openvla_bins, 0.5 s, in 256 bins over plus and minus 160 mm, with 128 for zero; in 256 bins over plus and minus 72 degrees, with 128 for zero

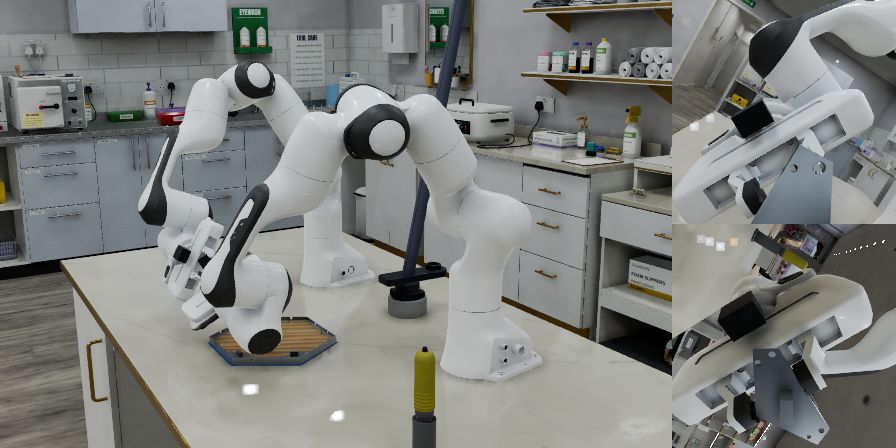R -300 99 1839, 47 20 -86, 43 -90 2, 30. L -270 119 1785, -46 -41 79, 80 -58 17, 37. Camera 707, -2 -97 -23

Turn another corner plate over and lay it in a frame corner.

137 131 113 127 130 129 94 128 128 128 128 128 128 110
